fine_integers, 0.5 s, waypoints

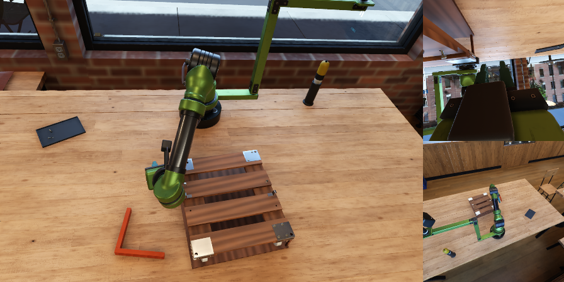R 333 -151 106, -79 -11 -60, 17 -99 -4, 28. Camera 837 -120 778, -66 14 -74, 12 99 8
33333,-15094,10593,27670,2625,-13875,2799

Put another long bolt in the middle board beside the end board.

30338,-23407,9940,30533,-5244,-12081,2799
